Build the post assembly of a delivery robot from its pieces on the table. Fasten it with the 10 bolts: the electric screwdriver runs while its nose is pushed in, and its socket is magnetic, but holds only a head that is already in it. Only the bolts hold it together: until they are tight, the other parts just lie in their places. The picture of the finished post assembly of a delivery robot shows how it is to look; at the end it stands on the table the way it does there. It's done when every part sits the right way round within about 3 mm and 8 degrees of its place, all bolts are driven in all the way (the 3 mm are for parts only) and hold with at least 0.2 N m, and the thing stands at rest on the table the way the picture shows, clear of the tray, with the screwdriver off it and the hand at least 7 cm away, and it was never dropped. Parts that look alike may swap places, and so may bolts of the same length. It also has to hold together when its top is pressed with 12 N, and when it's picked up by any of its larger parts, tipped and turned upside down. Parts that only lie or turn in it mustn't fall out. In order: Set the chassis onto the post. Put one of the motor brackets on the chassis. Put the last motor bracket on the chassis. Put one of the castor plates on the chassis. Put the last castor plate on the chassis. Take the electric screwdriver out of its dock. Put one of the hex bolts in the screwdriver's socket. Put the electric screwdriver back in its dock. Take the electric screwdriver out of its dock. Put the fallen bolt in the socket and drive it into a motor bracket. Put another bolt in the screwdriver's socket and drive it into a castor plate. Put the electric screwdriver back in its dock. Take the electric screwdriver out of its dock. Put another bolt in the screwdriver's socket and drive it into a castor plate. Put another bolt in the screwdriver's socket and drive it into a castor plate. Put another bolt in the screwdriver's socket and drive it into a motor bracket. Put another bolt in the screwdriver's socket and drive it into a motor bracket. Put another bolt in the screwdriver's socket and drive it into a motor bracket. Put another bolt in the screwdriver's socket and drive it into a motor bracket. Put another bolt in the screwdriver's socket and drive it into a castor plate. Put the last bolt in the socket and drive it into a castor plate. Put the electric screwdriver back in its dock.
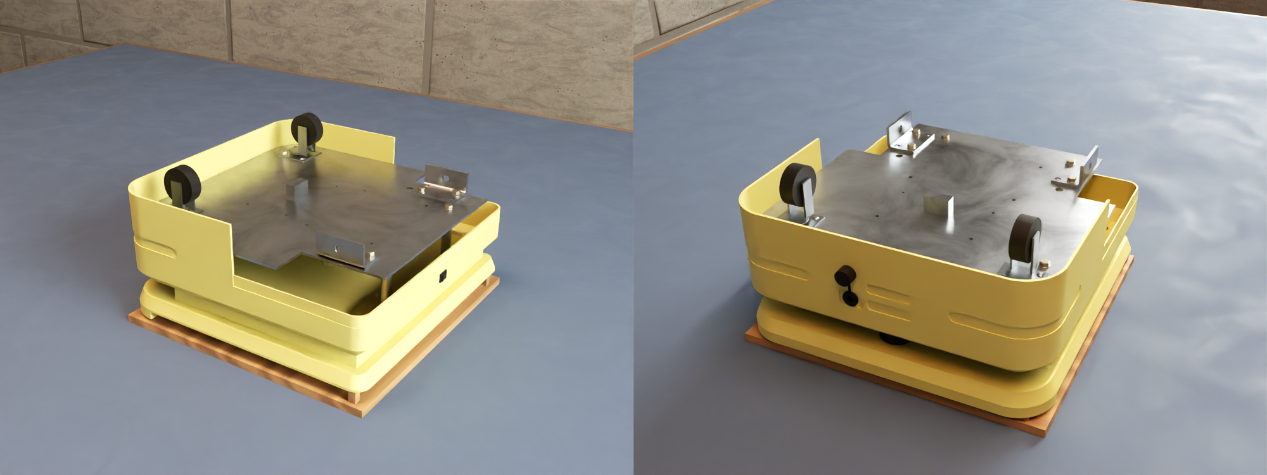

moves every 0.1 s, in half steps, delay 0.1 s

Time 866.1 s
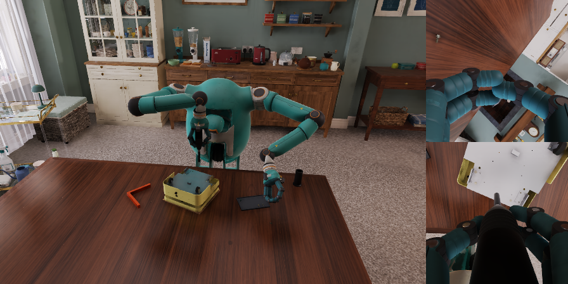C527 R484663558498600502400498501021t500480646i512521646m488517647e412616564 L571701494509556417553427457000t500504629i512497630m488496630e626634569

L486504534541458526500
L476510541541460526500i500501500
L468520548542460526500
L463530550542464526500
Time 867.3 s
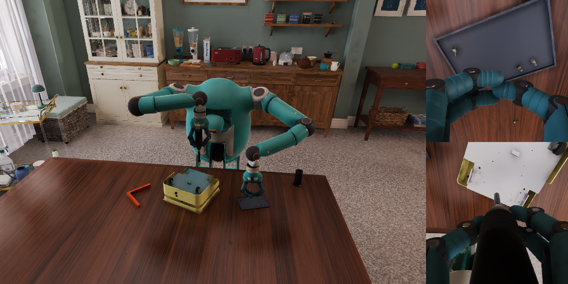C527 R484663558498600502400498501021t500480646i512521646m488517647e412616564 L549719526503600495598496482000t500504629i512498630m488496630e613640558

L491508509506496504500
hold
L500500500
hold
hold
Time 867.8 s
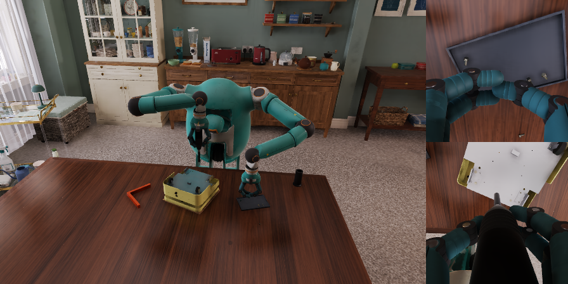C527 R484663558498600502400498501021t500480646i512521646m488517647e412616564 L547721528501600500599499484000t500504629i512498630m488496630e612642558

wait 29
Ri500472486
hold
hold
hold
hold
hold
hold
hold
hold
hold
hold
hold
hold
R500496500 L500498500
R500494500 L500496500
R500494500e500504487 L499494498e508506489
Re501514475 Le513516482
Re502526470 L503502501e517524480
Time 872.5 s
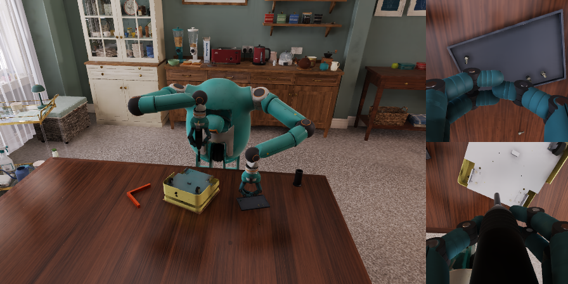C527 R484662558498600502400498501021t500481646i512521646m488517647e412616563 L547720528500600499599499484000t500504629i512498630m488496630e613642557

Re504518473 L502490495e516518483
R501496502e505520475 L500498500e512522485
Re505520479 L498500501e509520486
R500498500 L500498500
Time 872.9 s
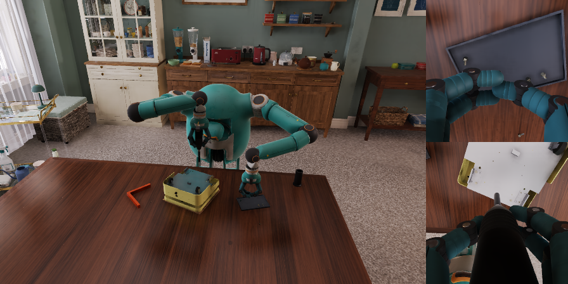C527 R484663558498600502400498501021t500481646i512521646m488517647e413622557 L547721528501600500599499484000t500504629i512498630m488496630e616648553

Re501508493 L500502500e503510496
L500502500
L501504502
hold
